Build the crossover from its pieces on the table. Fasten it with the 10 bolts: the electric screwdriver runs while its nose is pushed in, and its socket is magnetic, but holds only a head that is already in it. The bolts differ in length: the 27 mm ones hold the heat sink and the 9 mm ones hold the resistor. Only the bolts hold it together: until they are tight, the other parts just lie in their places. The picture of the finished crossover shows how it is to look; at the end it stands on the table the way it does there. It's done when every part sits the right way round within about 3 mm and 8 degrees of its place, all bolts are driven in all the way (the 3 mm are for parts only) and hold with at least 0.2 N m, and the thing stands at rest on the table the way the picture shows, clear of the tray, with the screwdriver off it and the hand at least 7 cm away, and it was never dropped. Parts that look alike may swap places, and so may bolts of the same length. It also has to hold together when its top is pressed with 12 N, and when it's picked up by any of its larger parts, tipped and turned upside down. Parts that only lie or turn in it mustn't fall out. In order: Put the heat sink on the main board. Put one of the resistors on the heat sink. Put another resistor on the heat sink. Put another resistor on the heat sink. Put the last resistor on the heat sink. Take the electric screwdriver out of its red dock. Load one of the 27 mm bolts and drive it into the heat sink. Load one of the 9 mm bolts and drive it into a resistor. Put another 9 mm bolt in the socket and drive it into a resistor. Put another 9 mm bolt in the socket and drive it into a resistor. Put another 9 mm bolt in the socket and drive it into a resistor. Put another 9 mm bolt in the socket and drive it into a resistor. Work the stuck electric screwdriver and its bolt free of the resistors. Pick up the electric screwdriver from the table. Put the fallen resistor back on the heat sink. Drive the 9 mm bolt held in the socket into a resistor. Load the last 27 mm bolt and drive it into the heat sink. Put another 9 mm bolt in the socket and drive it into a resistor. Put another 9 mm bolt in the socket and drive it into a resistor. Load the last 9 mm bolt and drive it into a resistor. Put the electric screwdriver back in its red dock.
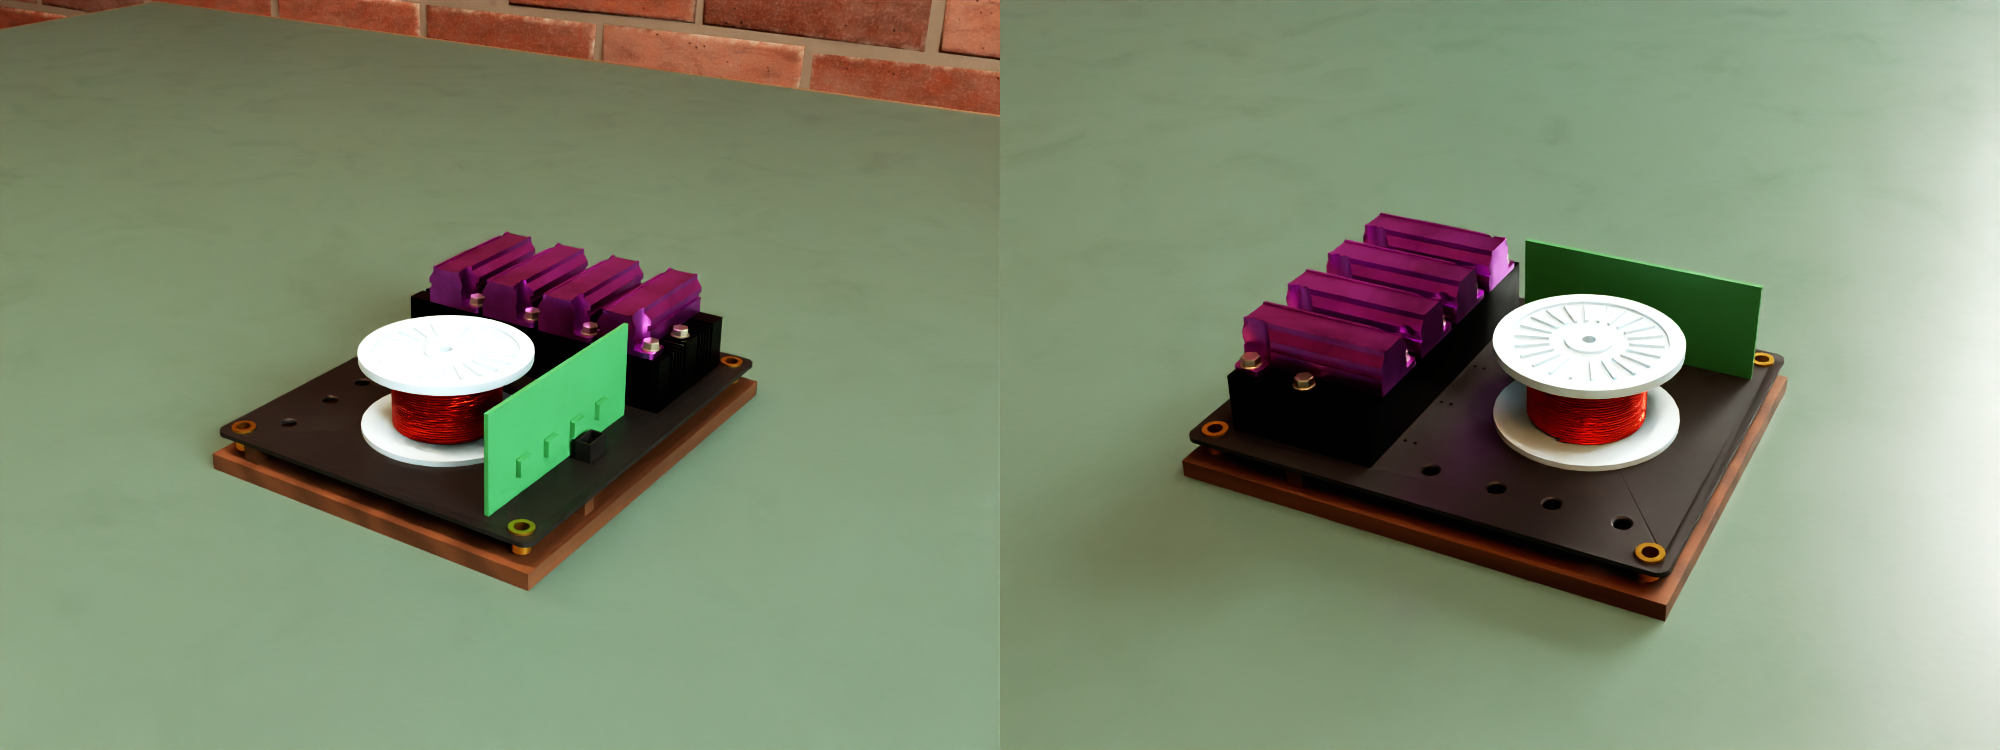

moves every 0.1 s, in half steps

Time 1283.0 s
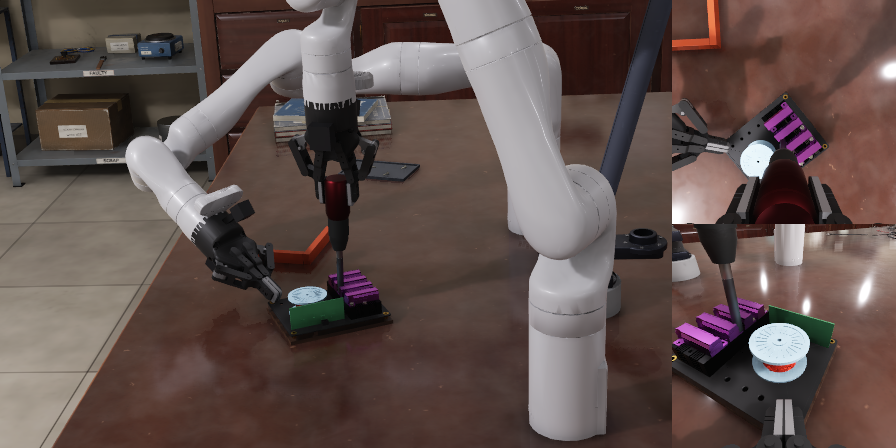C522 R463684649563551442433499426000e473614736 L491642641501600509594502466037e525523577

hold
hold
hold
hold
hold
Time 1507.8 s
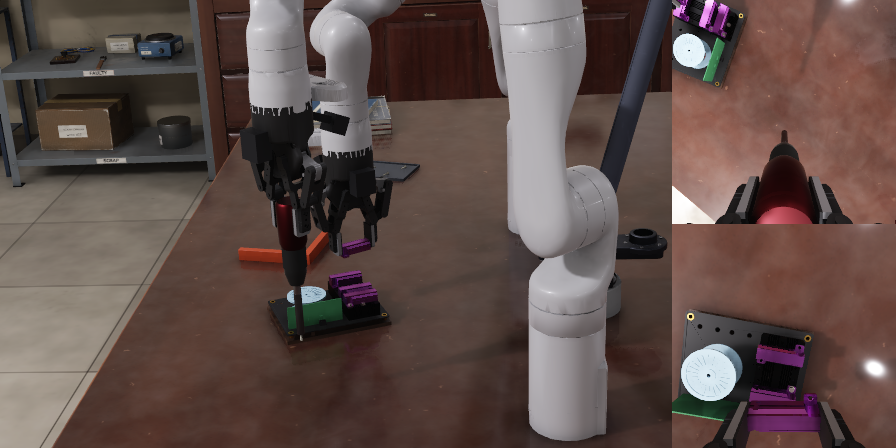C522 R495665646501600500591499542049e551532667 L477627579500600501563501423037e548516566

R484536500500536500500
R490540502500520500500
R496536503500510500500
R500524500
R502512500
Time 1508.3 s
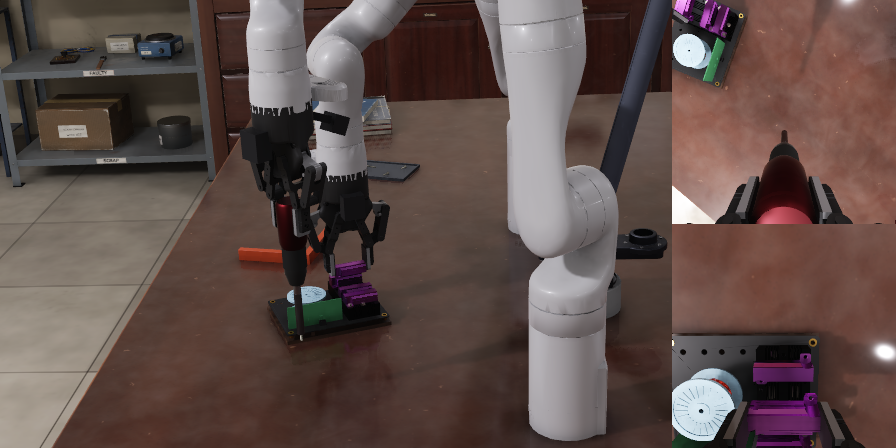C522 R493673646501600500596499529049e546537661 L477627579500600501563501423037e548516566

hold
R500502500
hold
R500500500
hold
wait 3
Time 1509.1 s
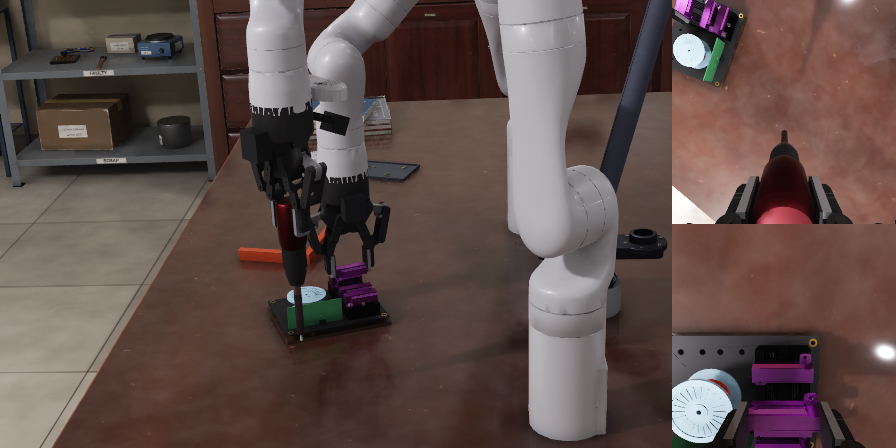C522 R493673646501600500596499529049e546537661 L477627579500600501563501423037e548516566

hold
hold
hold
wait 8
R500502500
R500504500
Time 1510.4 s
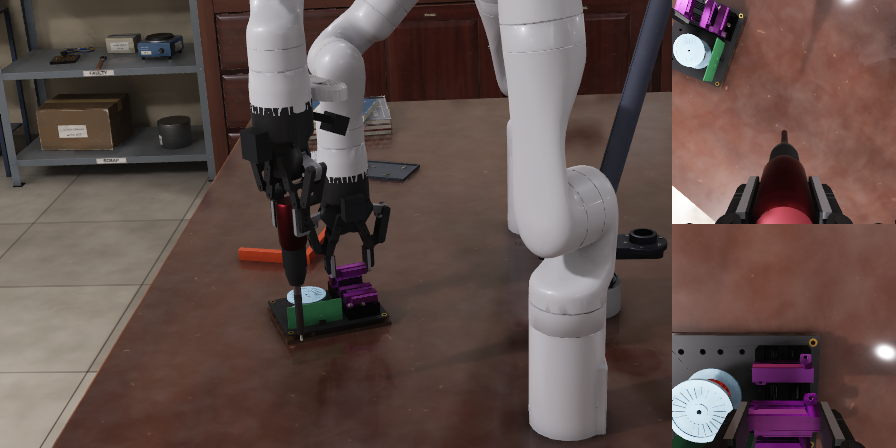C522 R493673646501600500596499529049e546537661 L477627579500600501563501423037e548516566

R500510500
R500516498
R500520500
R500520500
R500516500
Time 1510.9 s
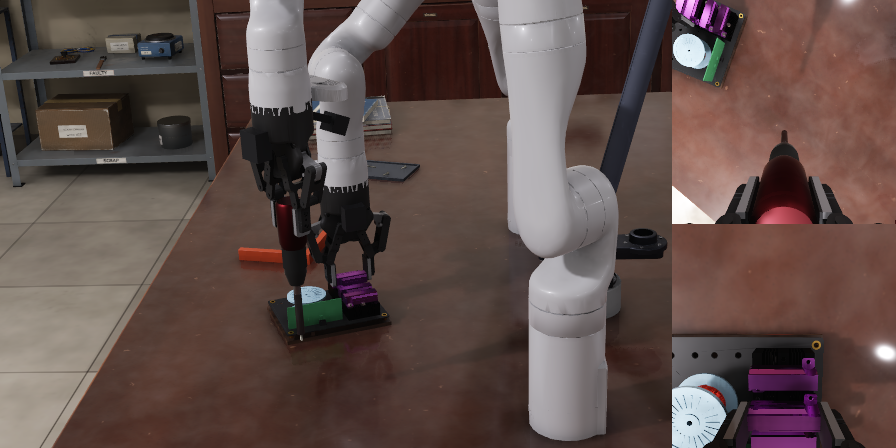C522 R493677646501600500596499529049e544539659 L477627579500600501563501423037e548516566

R500514500
R500510500
R500508500
hold
R502506498
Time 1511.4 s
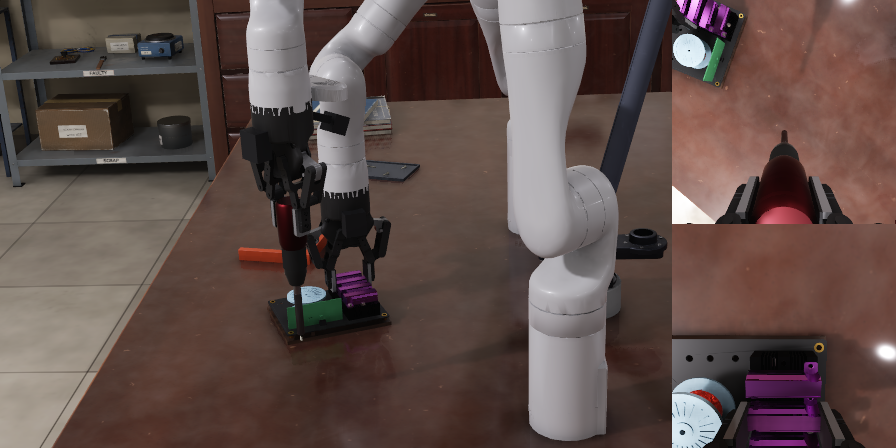C522 R493679646500600500596500529049e543540659 L477627579500600501563501423037e548516566

hold
hold
hold
hold
hold
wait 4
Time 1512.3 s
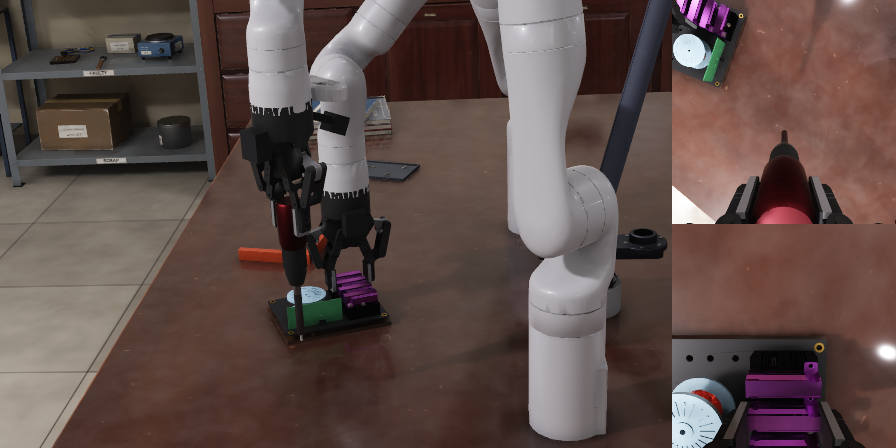C522 R493679646500600500596500529049e544540659 L477627579500600501563501423037e548516566

hold
hold
hold
hold
hold
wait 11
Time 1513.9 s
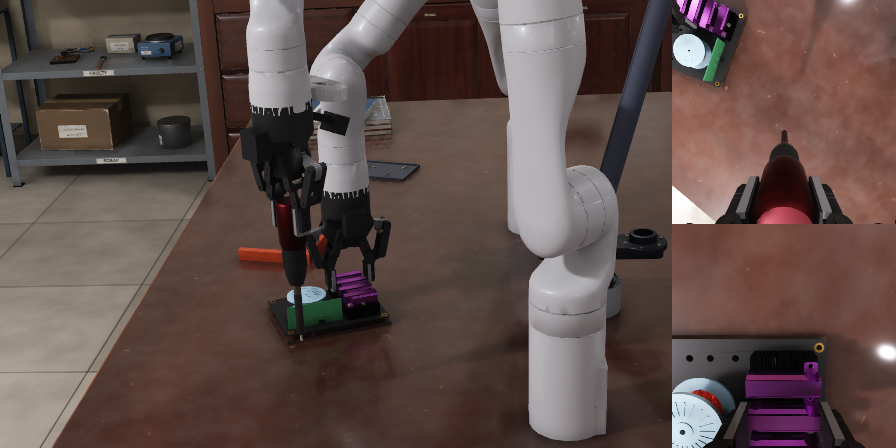C522 R493679646500600500596500529049e544540659 L477627579500600501563501423037e548516566

hold
hold
hold
hold
hold
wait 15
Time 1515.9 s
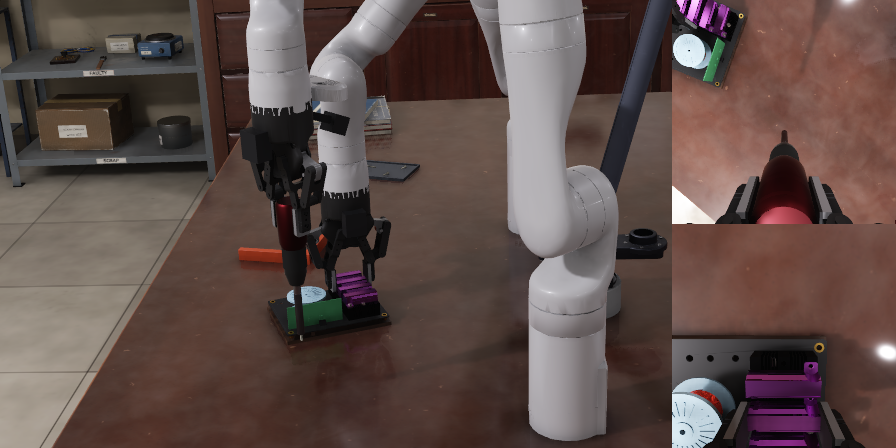C522 R493679646500600500596500529049e544540659 L477627579500600501563501423037e548516566

hold
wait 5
R500506498500500500514
R500506498500500500508
hold
hold
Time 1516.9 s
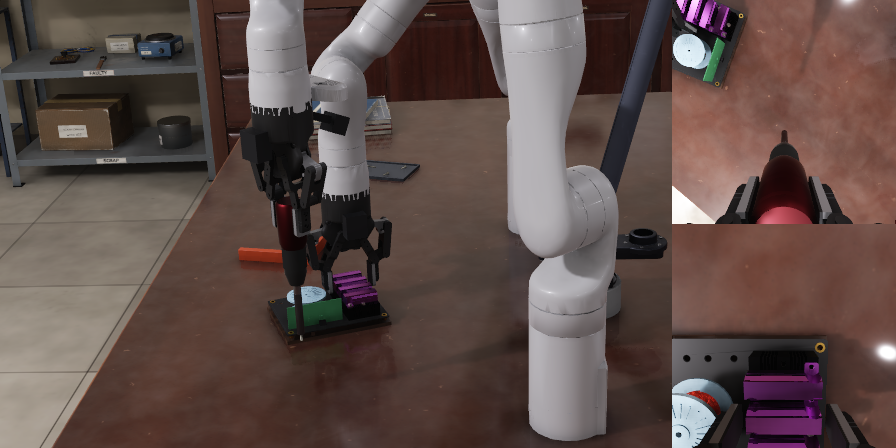C522 R493680645500600500596500529062e543540658 L477627579500600501563501423037e548516566

hold
hold
hold
R502494500 L498498500
R502486500
R500470502 L498496500
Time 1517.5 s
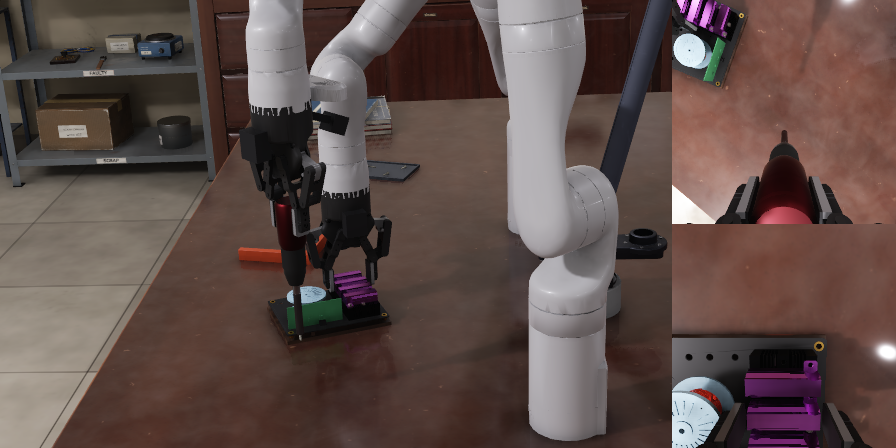C522 R493679645500600500596500529057e544540659 L476627579500600501563501423037e548516567

R499456504500498500460 L500496502
R498446516500496500460 L502496512e503500510
R501450534502496498460 L506498523
R501466559500492498460 L509500533
R500482579500488500476 L510498541
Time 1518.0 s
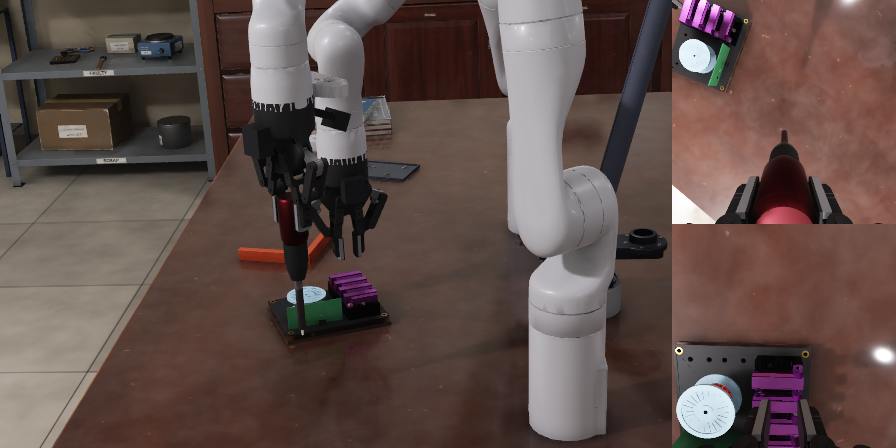C522 R493667652501600500595500533016e548533668 L477627583500600501563501423037e549516568

R499496597500488500500e489478548 L512498551
R498502604500486500500 L511500557
R499506611502486500500 L513502557
R500504609500484500500 L512500555
R505508611500484500500 L512498555
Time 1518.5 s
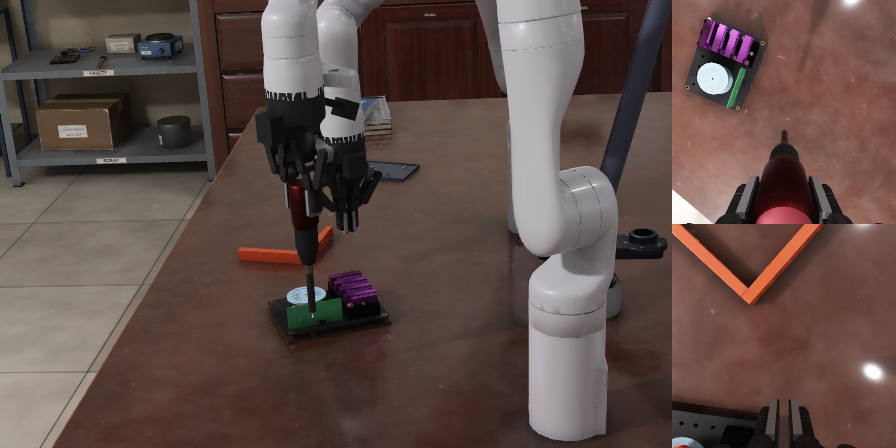C522 R493668676501600500590499543007e543527682 L480628596500600501563501423037e549517572

R503510611500486500500 L513498557
R502512609502486500500 L513498557
R500510607502486502500 L512500555
R504508605500484500500 L513500557
R502506607500484500500 L512502555
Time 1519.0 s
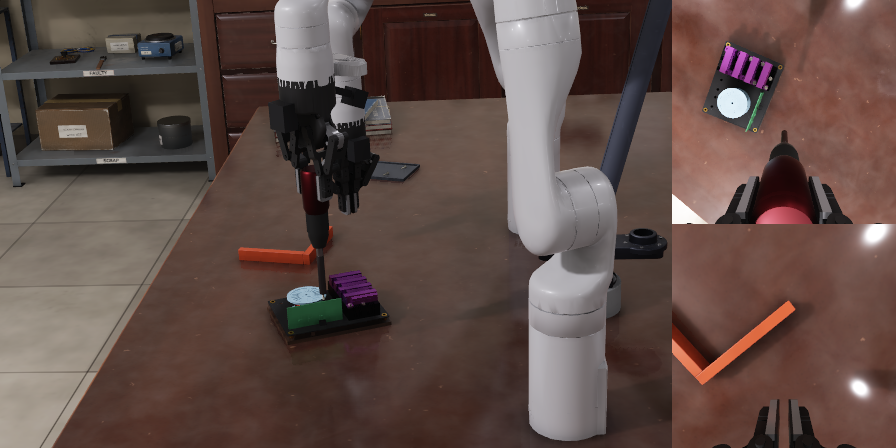C522 R494670707501600499582500557007e536525697 L484628612500600501563500423037e548518577

R502506607500486502500 L510500555
R504508607502486500500 L512502553
R506510606502486500500 L510498555
R506512606502486500500 L510498553
R508510608500486500500 L510502549
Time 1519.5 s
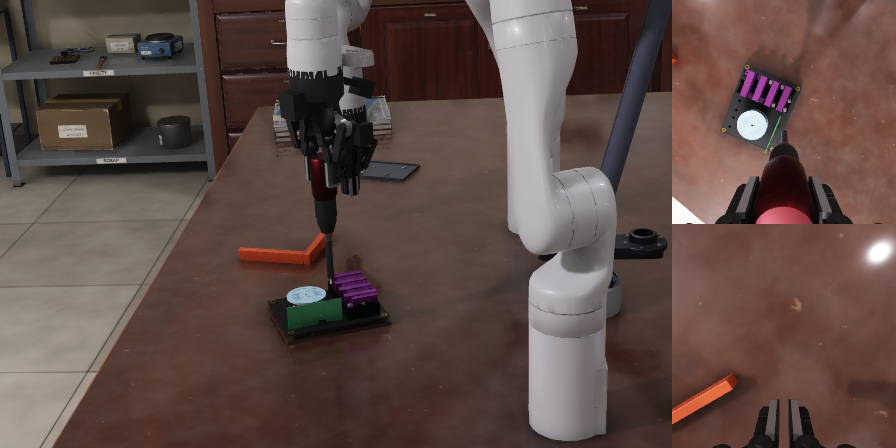C522 R495672732501600499575500566007e530526714 L486628624500600501563501423037e548520584

R508508606500484500500 L507506543
R512508605500484500500 L504510540
R514508603500486502500 L503512536
R514508605500486502500e487514563 L503516534e499512531
R512508605502486500500 L503516530
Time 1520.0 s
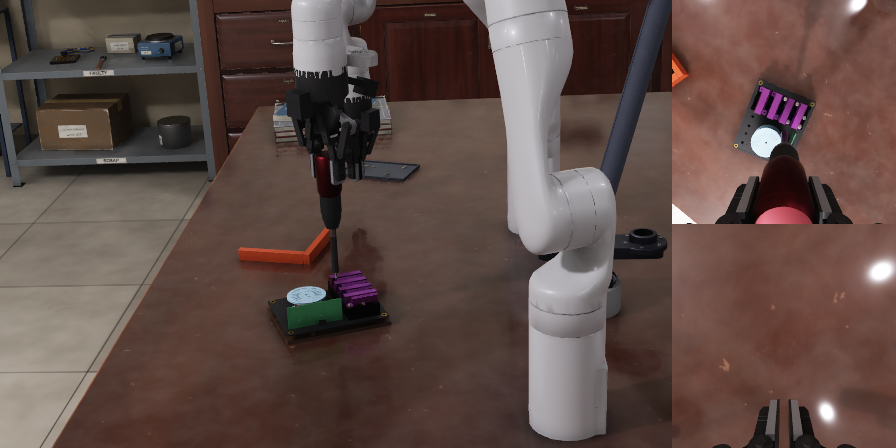C522 R498675763500600499564501577007e526528732 L488631636500600501563501423037e547522592

R514508605502486500500 L504516524
R514508603500484500500 L503512522
R514508603500484500500 L502508516
R514508605500486500500 L502504510
R516508605500486500500 L501500506
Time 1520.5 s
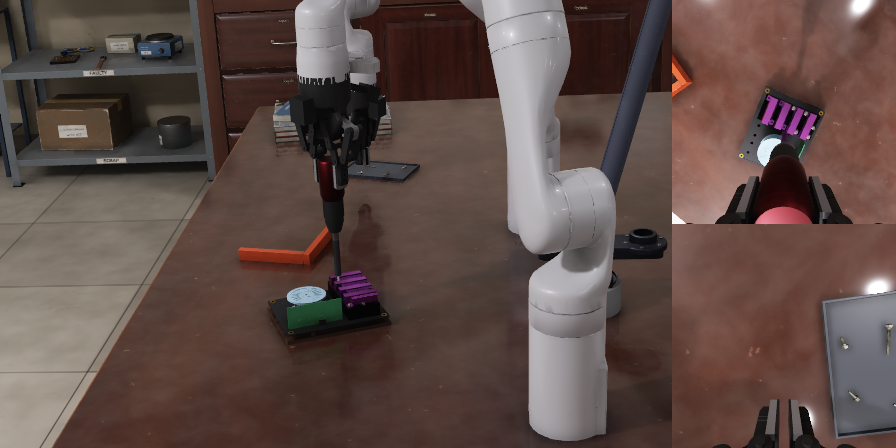C522 R502677790501600499553500585007e525534750 L489635641500600501563501423037e546524596

R512508603500486500500
R510508594500486500500 L500498500
R509508584500488502500
R509506561500492502500
R506504542502494500500
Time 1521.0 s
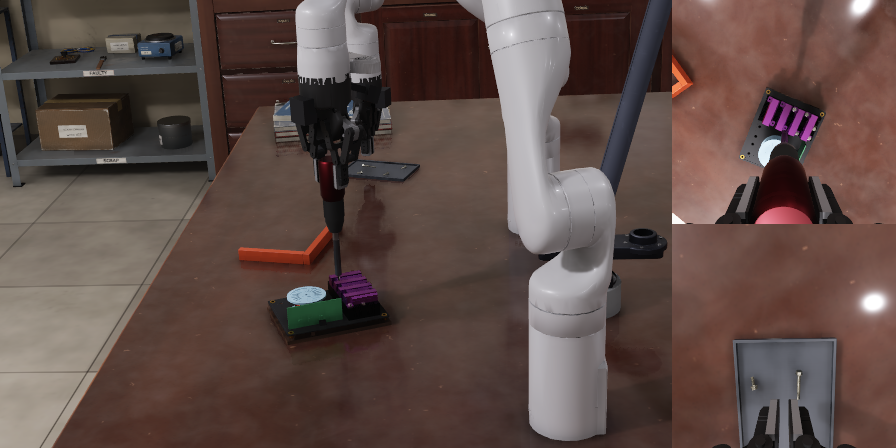C522 R505679813501600499543501590007e526540766 L489635641500600501563501423037e546524596

R501500518
R501500506500500500500
hold
hold
hold
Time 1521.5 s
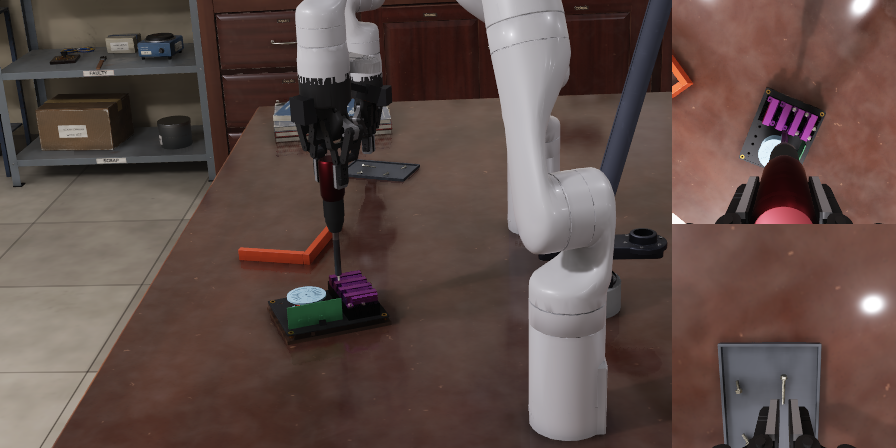C522 R505679815501600499542500591007e526541767 L489635641500600501563501423037e546524596

hold
hold
hold
hold
hold
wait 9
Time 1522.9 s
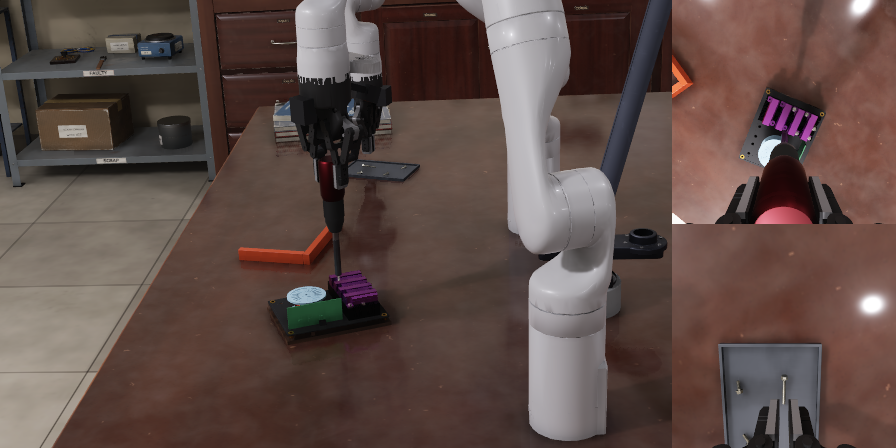C522 R505679815501600500542500591007e526541767 L489635641500600501563501423037e546524596

hold
hold
hold
hold
hold
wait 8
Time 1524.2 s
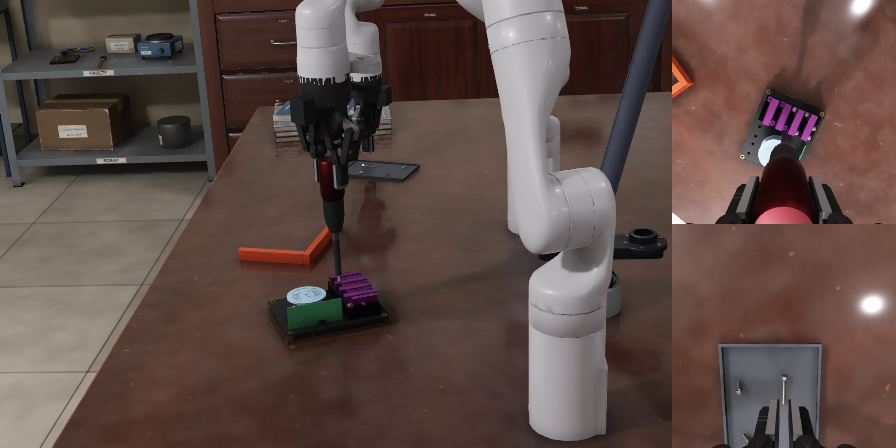C522 R505679815501600500542500591007e526541767 L489635641500600501563501423037e546524596

hold
hold
hold
hold
hold
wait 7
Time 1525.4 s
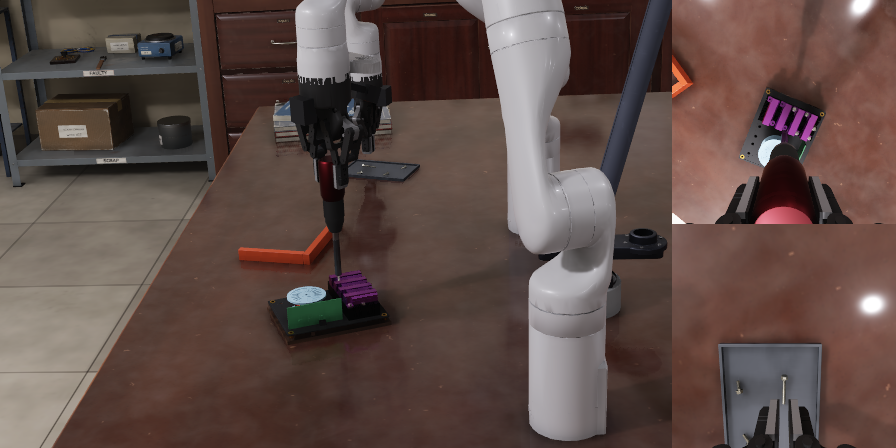C522 R505679815501600500542500591007e526541767 L489635641500600501563501423037e546524596

hold
hold
hold
hold
hold
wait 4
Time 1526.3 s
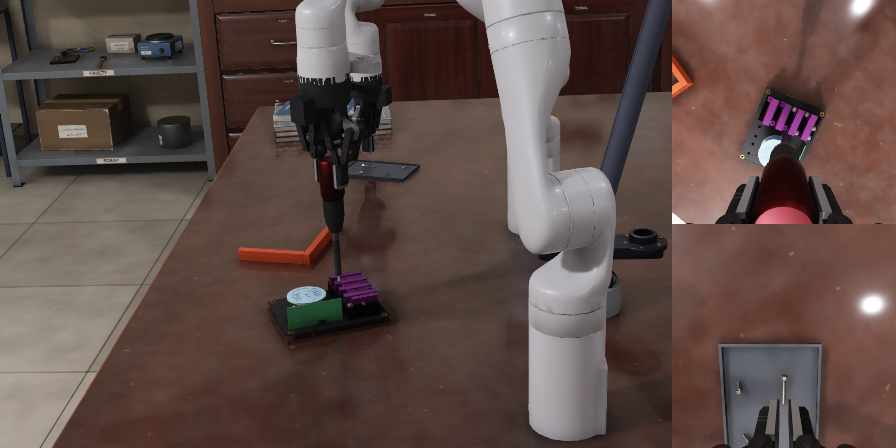C522 R505679815501600500542500591007e526541767 L489635641500600501563501423037e546524596

hold
hold
hold
hold
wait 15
R500502500 L500500500
